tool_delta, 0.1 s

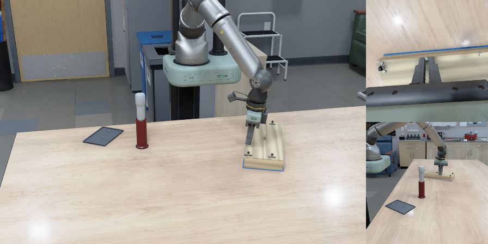R 232 716 1511, -13 99 1, 18 1 98, 6. Base. Camera 771, 0 39 92, 100 0 0

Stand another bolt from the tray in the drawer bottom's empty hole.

R500500501500500500494
